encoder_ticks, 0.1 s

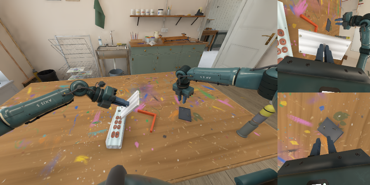R joints 99 49 -114 80 -94 80 98, 535 -379 862, 2 -25 -97, -92 -39 8, 22. L joints 73 37 -77 97 -66 47 27, 473 -18 949, 0 -84 -54, -30 -51 80, 6. Torso joints 340. Base. Camera 115 -16 1282, 79 -15 -60, -18 -98 0
3179,2600,747,2958,981,2963,3163,22,2881,2472,1169,3156,1299,2585,2353,6,340,0,0,2048

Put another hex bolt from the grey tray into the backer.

3155,2599,725,2947,926,2946,3304,22,2890,2473,1157,3152,1319,2579,2461,0,340,0,0,2048
